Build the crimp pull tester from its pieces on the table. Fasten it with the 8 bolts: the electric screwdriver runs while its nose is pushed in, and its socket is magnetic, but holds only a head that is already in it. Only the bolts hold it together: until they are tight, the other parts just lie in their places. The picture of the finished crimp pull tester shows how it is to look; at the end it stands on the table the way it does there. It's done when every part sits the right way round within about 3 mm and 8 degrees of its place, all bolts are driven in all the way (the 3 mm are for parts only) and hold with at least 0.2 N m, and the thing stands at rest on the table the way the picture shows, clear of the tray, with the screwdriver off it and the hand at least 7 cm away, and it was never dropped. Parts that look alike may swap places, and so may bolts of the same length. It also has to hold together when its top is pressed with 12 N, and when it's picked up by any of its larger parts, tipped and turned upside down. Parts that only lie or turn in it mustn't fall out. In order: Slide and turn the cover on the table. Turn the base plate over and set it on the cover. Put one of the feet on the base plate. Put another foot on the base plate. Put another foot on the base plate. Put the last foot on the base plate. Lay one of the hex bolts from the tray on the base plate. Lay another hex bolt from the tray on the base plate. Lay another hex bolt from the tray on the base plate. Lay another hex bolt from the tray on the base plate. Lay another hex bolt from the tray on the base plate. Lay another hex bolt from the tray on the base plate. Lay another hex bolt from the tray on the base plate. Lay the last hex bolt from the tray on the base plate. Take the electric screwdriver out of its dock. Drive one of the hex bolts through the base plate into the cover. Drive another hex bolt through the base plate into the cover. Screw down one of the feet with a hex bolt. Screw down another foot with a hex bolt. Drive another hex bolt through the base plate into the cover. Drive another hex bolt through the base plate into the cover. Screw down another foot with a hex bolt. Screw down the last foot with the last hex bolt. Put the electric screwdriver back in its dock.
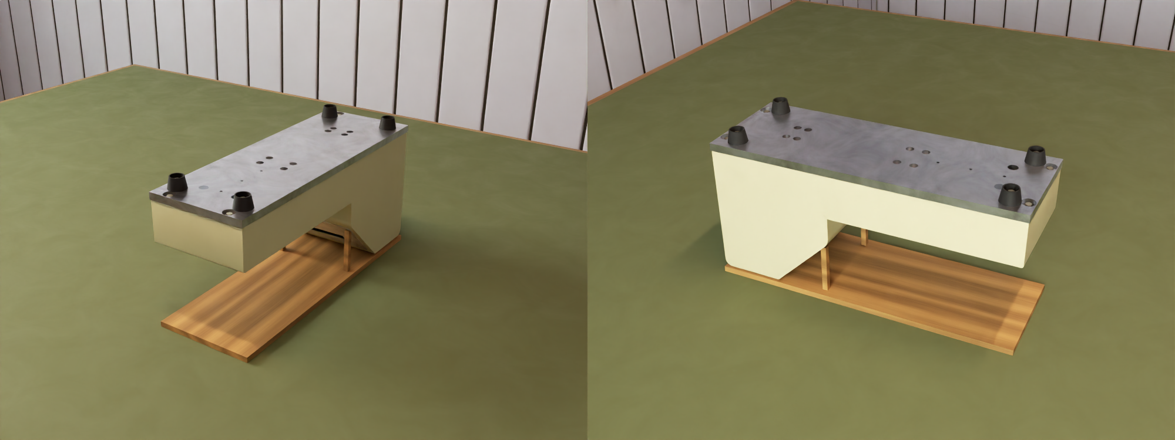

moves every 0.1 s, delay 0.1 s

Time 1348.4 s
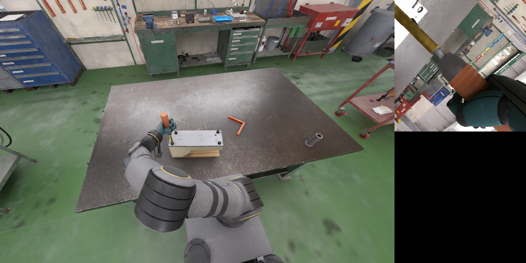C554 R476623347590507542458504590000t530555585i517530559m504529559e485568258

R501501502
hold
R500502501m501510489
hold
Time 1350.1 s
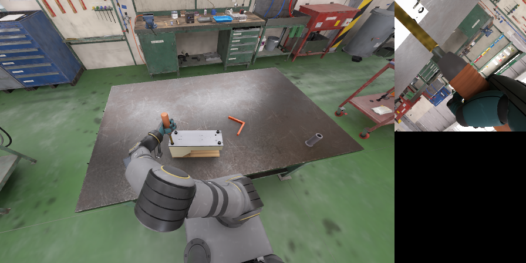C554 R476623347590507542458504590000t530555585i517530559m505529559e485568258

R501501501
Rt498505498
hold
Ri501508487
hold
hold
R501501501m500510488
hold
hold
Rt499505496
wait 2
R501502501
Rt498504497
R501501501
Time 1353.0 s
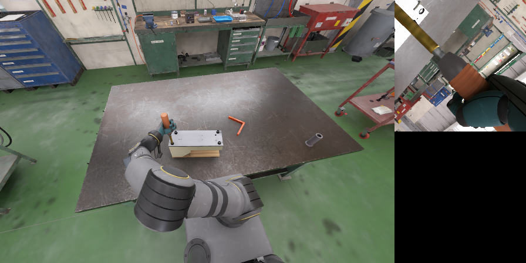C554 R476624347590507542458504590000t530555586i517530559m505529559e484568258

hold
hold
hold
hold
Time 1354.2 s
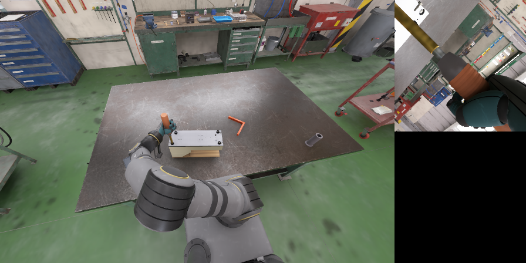C554 R476624347590507542457504590000t530555586i517530559m504529558e484568258

R501501501
hold
Rm501510488
R501502501
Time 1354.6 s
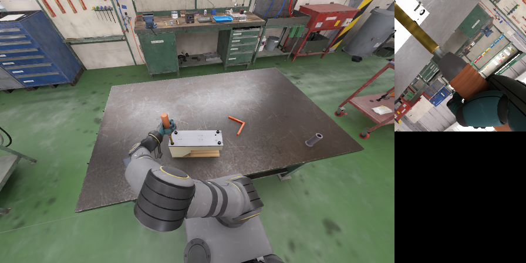C554 R476624347590507542457504590000t530555585i517530559m504529558e484568258

hold
Rt498504498
R501501502
hold
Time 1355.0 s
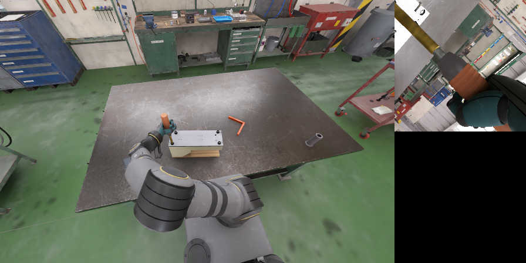C554 R476624347590507542457504590000t530555585i517530559m505529558e484568258

hold
R502502501
hold
hold
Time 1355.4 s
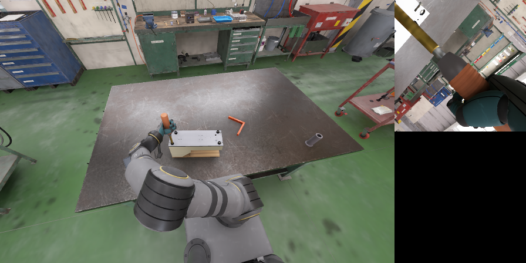C554 R476624347590507542457505590000t530555586i517530559m505529558e484568258

R501501501
hold
Rm500510489
hold
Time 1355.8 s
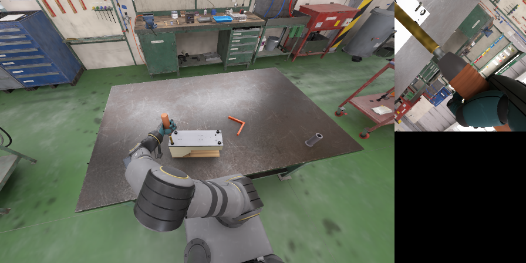C554 R476624347590507542457504590000t530555586i517530559m505529558e484568258

R501502501
hold
hold
hold
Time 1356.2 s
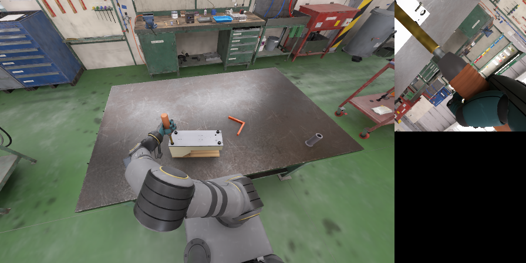C554 R476624347590507542457504590000t530555586i517530559m505529559e484568258

Rm500510488
hold
hold
hold
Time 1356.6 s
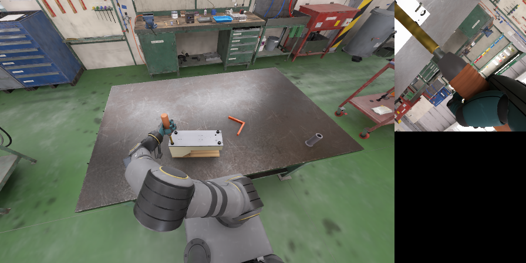C554 R476624347590507542457504590000t530555586i517530559m505529559e484568258

hold
hold
hold
hold
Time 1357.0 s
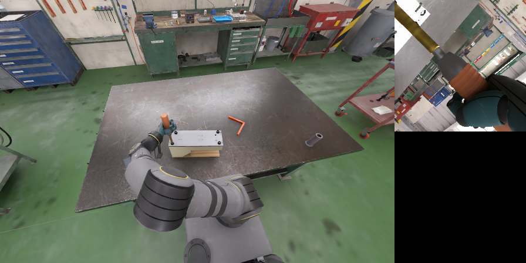C554 R476624347590507542457504590000t530555586i517530559m505529559e484568258

hold
R501502501t499504497
hold
hold
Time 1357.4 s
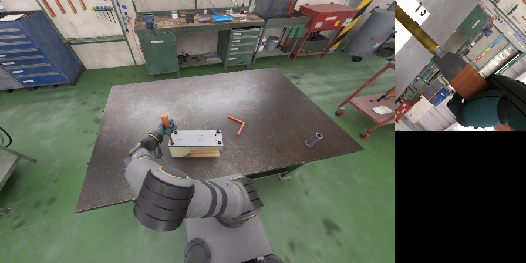C554 R476624347590507542457504590000t530555585i517530559m505529559e484569258

hold
R502501501500501500500
hold
hold
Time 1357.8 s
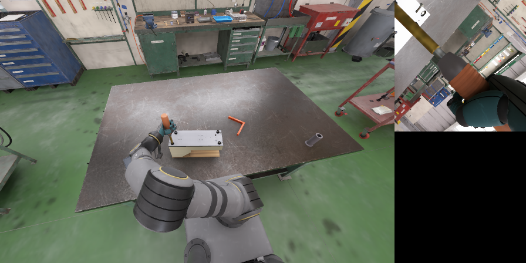C554 R476625347590507542457504590000t530555585i517530560m505529559e484568258

R501501502
hold
Re500499507
R501501501
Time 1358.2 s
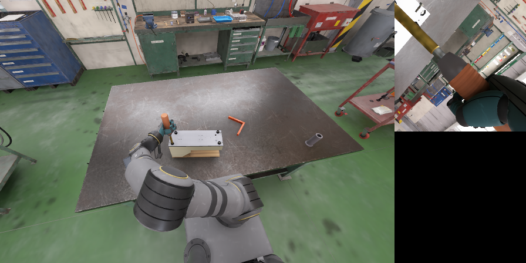C554 R476625347591507542458504591000t530555585i517530560m505529559e484568258

R501497501t498504498
R501493501
R501487501
R500481501
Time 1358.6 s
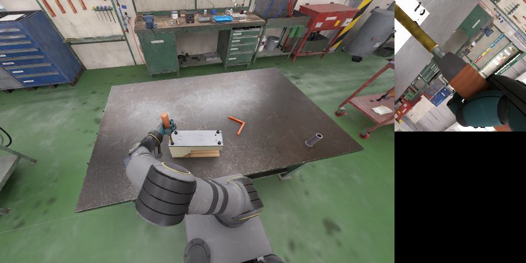C554 R476624347591507542458505591000t530555585i517530560m505529559e485567259

R501479500i502508486
R501481501
hold
R501493501500500500500
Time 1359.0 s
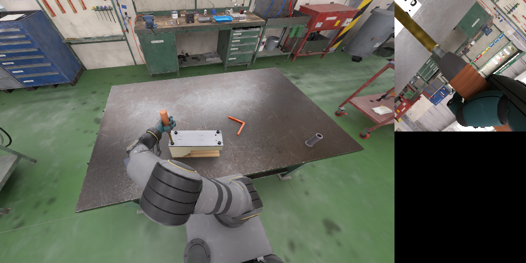C554 R476618346591506542458504591000t530555585i517530560m505529559e488564259

hold
hold
Rm500510487
hold
hold
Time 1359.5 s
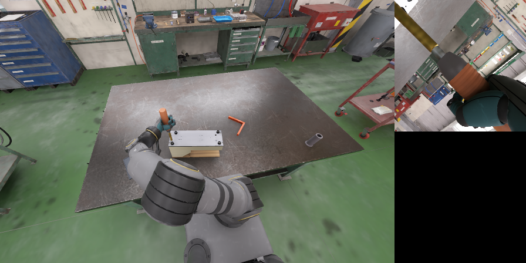C554 R476617347591506542458504591000t530555585i517530559m505529559e489564259

hold
Ri501508486
hold
hold
hold
hold
Rt499503498m500510488
hold
hold
hold
hold
hold
hold
hold
hold
hold
Ri502508486
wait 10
Ri502508487
Rt498504498
hold
hold
R499499503498498499500
R495499508496494496500
R490499513493490493500
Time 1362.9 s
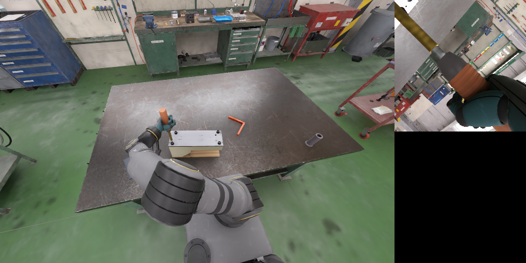C554 R476617347591506542458505590000t530555585i517530559m505529558e489564259

R485499516490486490500i501508487
R482499518489484488500
R481500518488483487500
R481501517488483488500
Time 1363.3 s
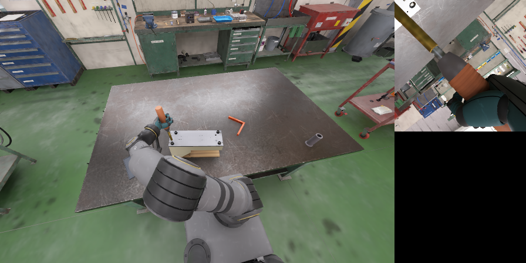C554 R471616351585501553448518583000t530555585i516530559m505529558e489563261

R480503516488483488500m500510489
R480505514488483488500
R479507513488483487500
R479509512488483487500
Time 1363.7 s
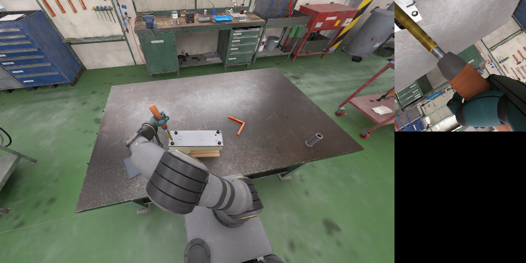C554 R463618358572497570436539567000t530555585i516530559m504529559e490562264

R480510511488483487500
R480511510488482488500
R480511507487483488500
R480512505487483488500
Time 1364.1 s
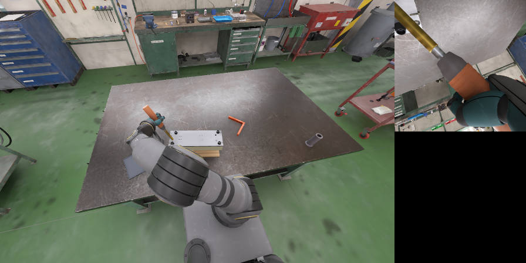C554 R456621362559497581433554550000t530555585i516530559m504529559e490562266

R480513503487483487500
R480515502488483487500m501510488
R481516501488483487500
R481517499488483488500
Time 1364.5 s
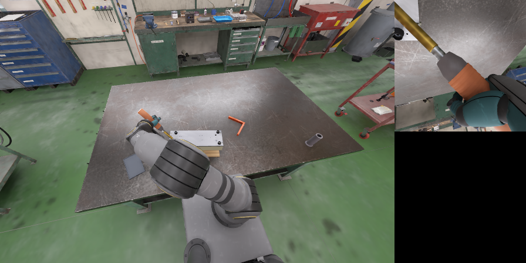C554 R448626363540502592435572526000t530555585i516530559m505529559e491562270

R482517498487482488500t499503498
R483517496487482488500m500510488
R485518495487483487500
R486519493487483487500
